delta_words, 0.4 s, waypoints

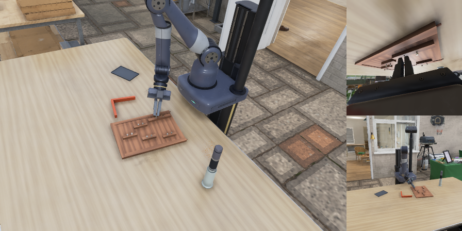R -15 839 915, -8 75 -66, 99 14 4, 6. Base. Camera 1641, 6 68 73, 100 -8 0

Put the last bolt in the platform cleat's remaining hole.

R left 1 down 3 away 1 close 6 B500500500
